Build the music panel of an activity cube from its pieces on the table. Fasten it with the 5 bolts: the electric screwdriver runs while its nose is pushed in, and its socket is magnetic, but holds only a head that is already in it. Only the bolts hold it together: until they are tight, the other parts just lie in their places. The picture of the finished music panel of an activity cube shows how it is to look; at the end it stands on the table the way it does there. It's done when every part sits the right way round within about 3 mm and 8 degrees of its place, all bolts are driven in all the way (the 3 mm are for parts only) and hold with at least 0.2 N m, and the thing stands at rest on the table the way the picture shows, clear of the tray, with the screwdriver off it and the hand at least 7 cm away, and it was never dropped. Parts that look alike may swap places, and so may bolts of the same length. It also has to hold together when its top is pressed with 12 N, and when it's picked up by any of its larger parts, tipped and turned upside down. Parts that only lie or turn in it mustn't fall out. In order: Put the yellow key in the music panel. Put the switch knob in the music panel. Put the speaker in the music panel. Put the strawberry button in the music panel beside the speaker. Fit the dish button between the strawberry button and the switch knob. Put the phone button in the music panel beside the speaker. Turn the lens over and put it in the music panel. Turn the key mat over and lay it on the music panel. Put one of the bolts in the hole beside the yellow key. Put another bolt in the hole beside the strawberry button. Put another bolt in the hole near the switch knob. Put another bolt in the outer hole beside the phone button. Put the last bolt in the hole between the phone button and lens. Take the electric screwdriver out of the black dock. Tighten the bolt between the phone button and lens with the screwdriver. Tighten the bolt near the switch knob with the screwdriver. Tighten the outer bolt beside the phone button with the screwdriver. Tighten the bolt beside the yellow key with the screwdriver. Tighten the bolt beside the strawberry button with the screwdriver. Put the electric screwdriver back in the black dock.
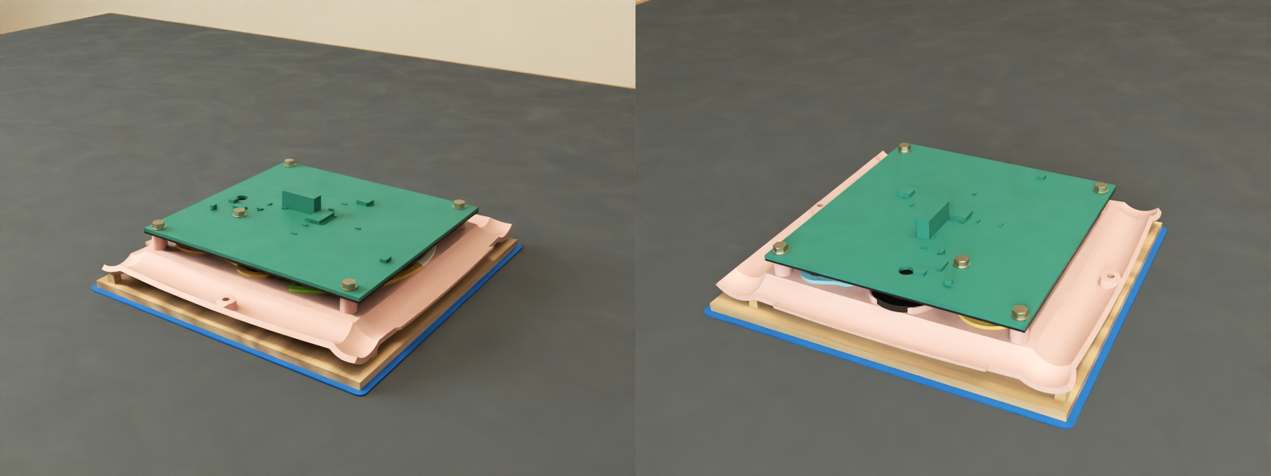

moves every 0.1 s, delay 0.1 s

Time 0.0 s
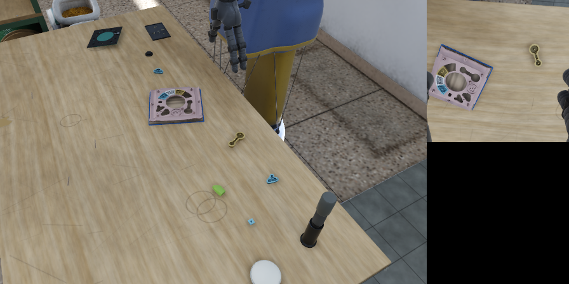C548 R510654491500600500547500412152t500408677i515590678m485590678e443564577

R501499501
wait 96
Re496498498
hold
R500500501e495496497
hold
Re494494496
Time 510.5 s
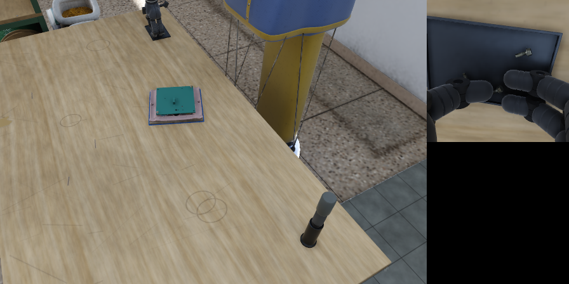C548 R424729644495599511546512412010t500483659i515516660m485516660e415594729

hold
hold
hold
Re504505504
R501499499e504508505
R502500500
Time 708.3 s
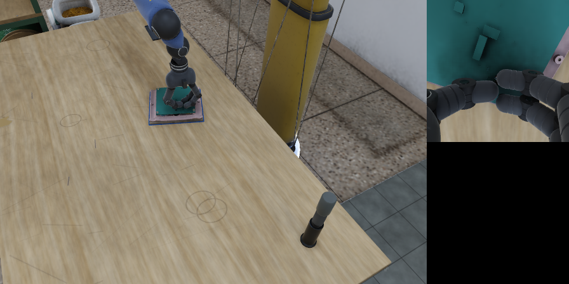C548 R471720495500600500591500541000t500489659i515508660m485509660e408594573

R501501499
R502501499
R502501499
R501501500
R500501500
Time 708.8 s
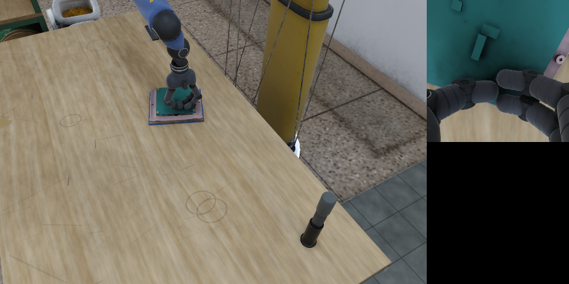C548 R471721495500600500591500541000t500489659i515508660m485509660e408595573

R500501500
hold
R501499500
hold
hold
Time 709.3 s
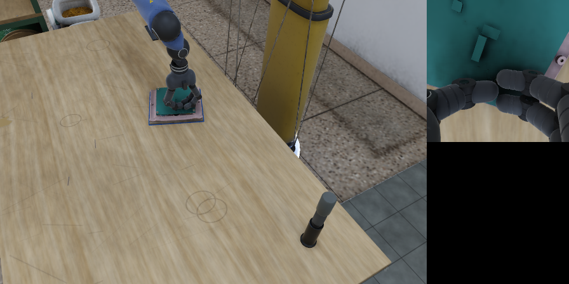C548 R471721495500600500591500541000t500489659i515508660m485509660e408595573

hold
hold
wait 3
Ri500499500
Ri500499500
Rt500499500i500501500m500501500
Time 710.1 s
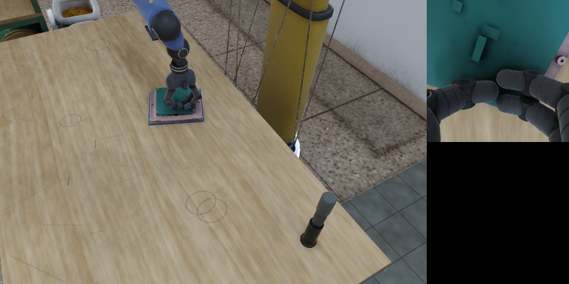C548 R471721495500600500591500541000t500489659i515508660m485509660e408595573

Rt500498500i500502500m500502500
Rt500496500i500504500m500504500
Rt500495500i500505500m500505500
Rt500495500i500507500m500506500
hold
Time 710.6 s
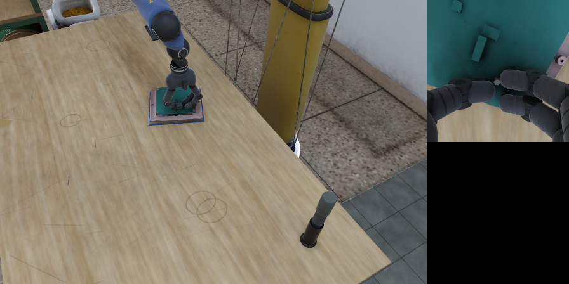C548 R471721495500600500591500541004t500485659i515511660m485512660e408595573

hold
hold
hold
hold
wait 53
R501496499
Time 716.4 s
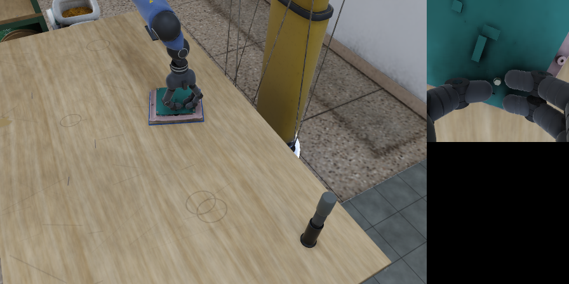C548 R471721495500600500591500541012t500482659i515517660m485517660e408595573

R501489499
R502480499
R505473499e495476492
R511469499e497464484
R517465498e500460479
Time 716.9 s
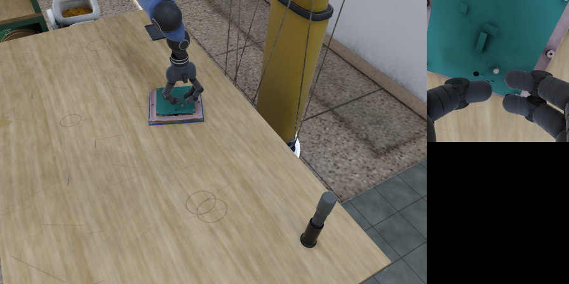C548 R472712495500600500591500541012t500482659i515517660m485517660e407589571

R522462497e503456476
R522462497
R522461495e506464481
R522463496e509455477
R523462495
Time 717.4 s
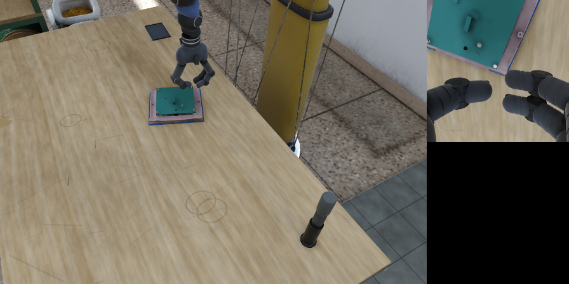C548 R483691493500600500591500541012t500482659i515517660m485517660e408567560

R524461495
R525462496e509477486
R524464496
R523466496e511473485
R519469497501501500500e513461485
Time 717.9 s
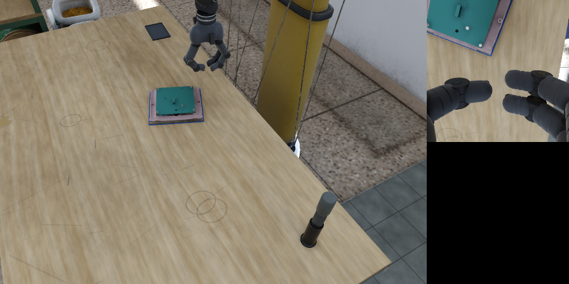C548 R496671491500600500591500541012t500482659i515517660m485517660e413550550

R516474499e511465489
R512481499
R508488500
R503492500
hold
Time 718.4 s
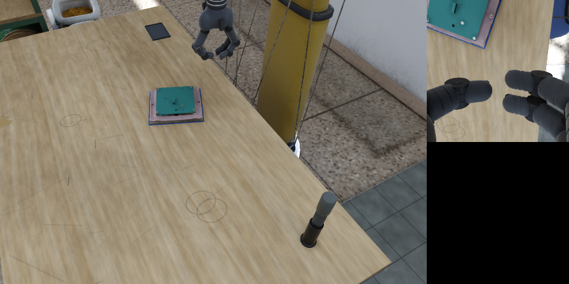C548 R502660490500600500592500540012t500482659i515517660m485517660e418536545

hold
hold
hold
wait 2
B500503500
B500508500
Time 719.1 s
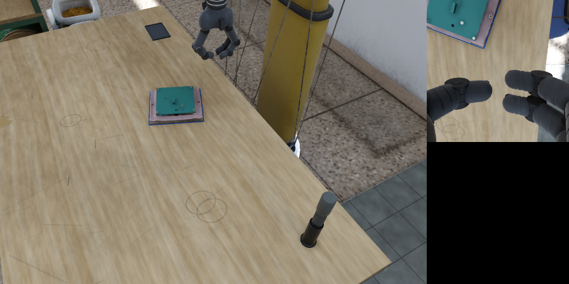C548 R502660490500600501592500540012t500482659i515517660m485517660e418536545

B500514500
B500521500
B500528501
B500535501
B500540501
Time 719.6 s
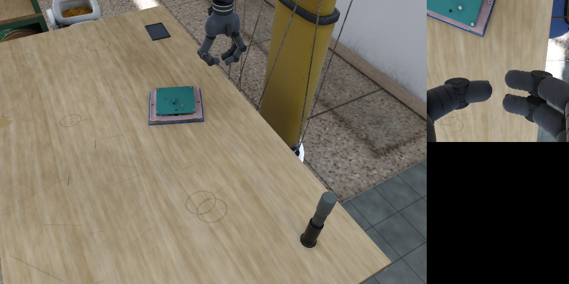C548 R508660480500600501592500540012t500482659i515517660m485517660e423536536

B500545501
B500549501
B500555501
B500559501
B500560501
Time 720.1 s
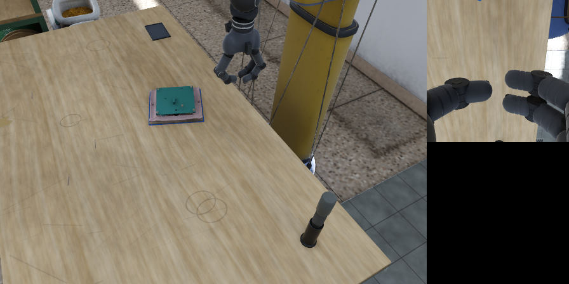C548 R521660456500600500591500540012t500482659i515517660m485517660e436536513

B499563501
B499565502
B500567502
B500567501
B500567501
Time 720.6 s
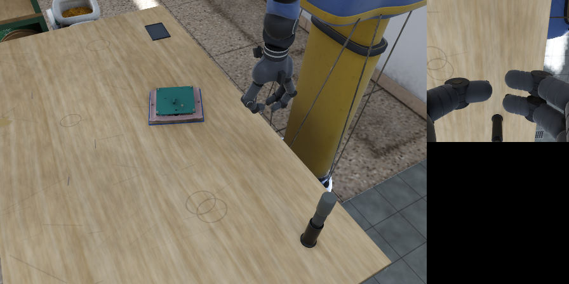C548 R538660428500600501591500541012t500482659i515517660m485517660e454536481

B500566501
B500563502
B500561502
B500559501
B500555501
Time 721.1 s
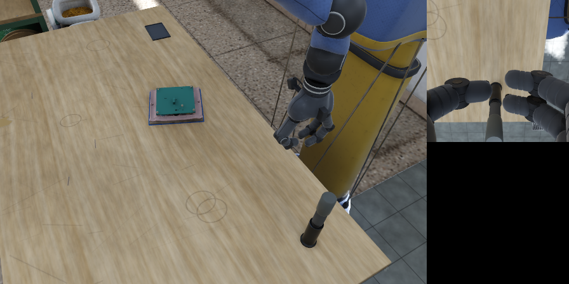C548 R556660395500600501591500541012t500482659i515517660m485517660e471536449

B499550501
B499546501
B500541501
B500535501
B500528500
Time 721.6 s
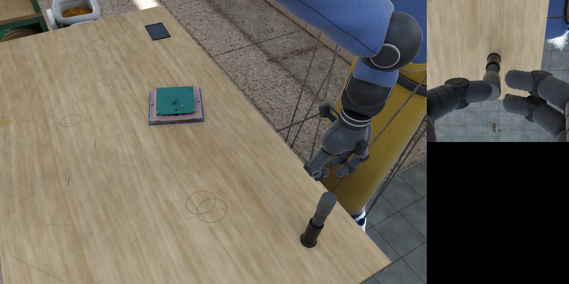C548 R571660370500600501591500542012t500482659i515517660m485517660e485536425

B500522500
B500516500
B500509500
hold
hold
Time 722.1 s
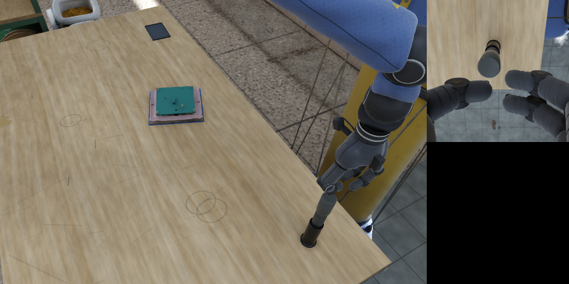C548 R575660362500600501591500542012t500482659i515517660m485517660e491536415

hold
hold
hold
hold
hold
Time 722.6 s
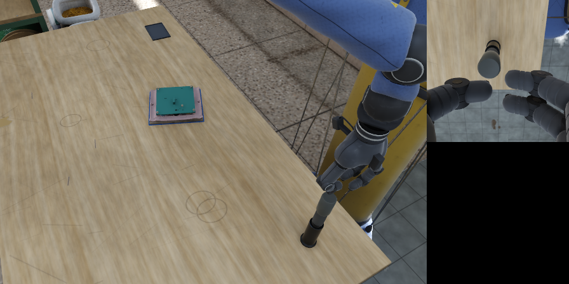C548 R575660362500600501591500542012t500482659i515517660m485517660e491536415

hold
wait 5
Rt500495505i500505505m500505505
Rt500477517i500523516m500523516
Rt500453521i500550521m500550521
Rt500438512i500558513m500558513
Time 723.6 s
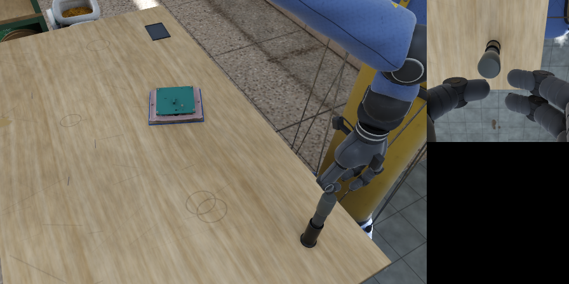C548 R575660362500600501591500542017t500479662i515520663m485519663e491536415

Ri500549502m500549502
Rt500474497
Rt500488497i500513497m500513497
hold
Rt500496499
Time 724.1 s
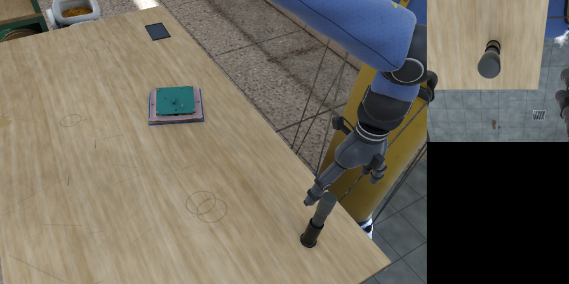C548 R575660362500600501591500542151t500413678i515587679m485587679e491536415

hold
Rm500501500
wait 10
R501500500t500505500i500496500m500495500
R499505500t500505502i500497501m500496501
R498510500500500499500t500513504i500491503m500490503
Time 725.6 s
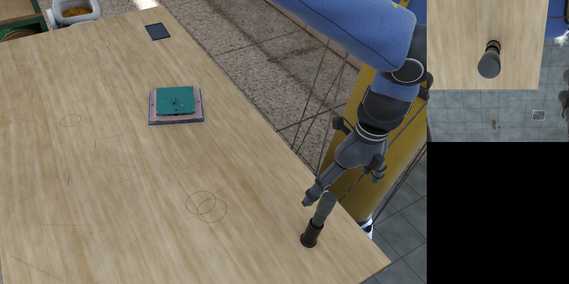C548 R575660362500600501591500542152t500409677i515589679m485589678e491536415

R497515499t500523506i500482505m500483505
R496519499501501499500t500524504i500481504m500482504
R496522499501501498500t500522503i500482503m500482503
R496523498t500514500i500489501
R497525499t500511499i500490500m500490500
